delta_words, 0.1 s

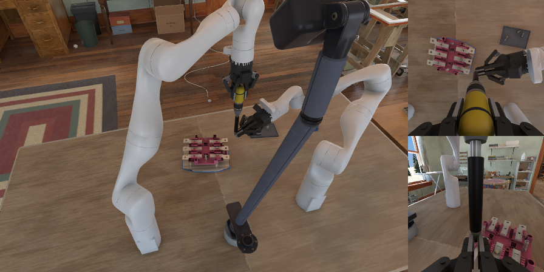R 145 811 824, -85 22 -48, -49 0 87, 5. L 124 598 814, 1 100 0, 97 -1 25, 35. Camera 989, -1 71 70, 100 1 0

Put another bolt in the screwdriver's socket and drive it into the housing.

R right 1 up 5 tipleft 1 close 5 L down 3 tipaway 0 close 35
